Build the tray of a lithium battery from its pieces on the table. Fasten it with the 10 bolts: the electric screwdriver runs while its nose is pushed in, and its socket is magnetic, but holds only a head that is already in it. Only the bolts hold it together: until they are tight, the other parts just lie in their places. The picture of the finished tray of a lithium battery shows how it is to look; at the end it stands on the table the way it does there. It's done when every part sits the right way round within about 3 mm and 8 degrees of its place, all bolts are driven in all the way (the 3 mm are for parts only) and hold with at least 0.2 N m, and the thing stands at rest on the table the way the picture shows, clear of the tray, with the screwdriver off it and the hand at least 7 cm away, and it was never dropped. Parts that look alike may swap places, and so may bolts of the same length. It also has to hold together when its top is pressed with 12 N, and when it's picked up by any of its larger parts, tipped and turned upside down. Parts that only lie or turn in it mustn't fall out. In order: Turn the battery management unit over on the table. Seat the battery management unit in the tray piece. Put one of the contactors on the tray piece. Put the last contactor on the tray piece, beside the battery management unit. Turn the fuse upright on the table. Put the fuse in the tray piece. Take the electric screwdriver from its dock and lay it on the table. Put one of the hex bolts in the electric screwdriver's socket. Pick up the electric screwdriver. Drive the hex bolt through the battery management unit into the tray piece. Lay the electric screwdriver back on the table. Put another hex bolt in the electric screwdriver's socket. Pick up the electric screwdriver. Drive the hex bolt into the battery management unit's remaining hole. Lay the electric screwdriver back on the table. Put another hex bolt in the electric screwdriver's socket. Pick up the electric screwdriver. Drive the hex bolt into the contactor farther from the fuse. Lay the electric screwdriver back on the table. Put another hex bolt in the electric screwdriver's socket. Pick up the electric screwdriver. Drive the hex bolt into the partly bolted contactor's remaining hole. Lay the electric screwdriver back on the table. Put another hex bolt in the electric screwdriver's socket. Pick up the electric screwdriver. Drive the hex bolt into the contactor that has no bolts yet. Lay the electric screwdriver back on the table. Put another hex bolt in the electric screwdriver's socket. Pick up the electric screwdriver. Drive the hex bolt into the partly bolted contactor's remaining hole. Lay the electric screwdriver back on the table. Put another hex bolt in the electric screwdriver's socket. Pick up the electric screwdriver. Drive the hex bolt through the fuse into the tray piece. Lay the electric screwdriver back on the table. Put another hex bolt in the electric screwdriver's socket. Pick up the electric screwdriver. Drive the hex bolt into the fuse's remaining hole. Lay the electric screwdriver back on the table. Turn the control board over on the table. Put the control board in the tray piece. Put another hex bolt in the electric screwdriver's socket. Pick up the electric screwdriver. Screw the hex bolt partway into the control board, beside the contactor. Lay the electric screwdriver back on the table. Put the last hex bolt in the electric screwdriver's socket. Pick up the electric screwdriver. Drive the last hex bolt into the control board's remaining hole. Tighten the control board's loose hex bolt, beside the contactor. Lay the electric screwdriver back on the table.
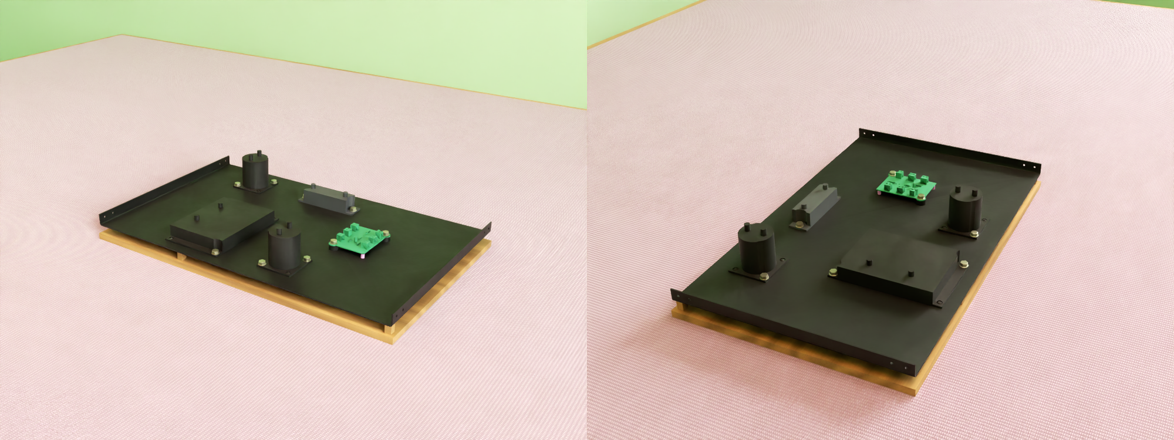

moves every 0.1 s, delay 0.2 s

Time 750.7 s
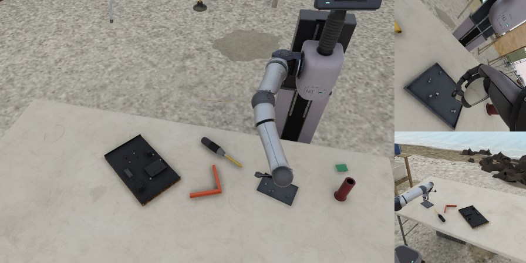C549 R581768410502600500551499586000t516534590i516545591m506537557r492535551e562703458

Rt500502499
hold
hold
hold
hold
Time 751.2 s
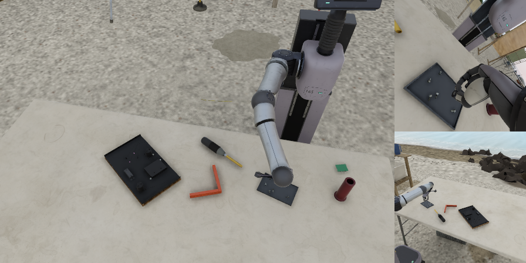C549 R581768410502600500551499586000t515534590i516545591m506537557r492535551e562703458

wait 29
R501499501500499500500
R501499501500498500500
R500499502500496501500
R498499502500494501500
R497499502499492501500
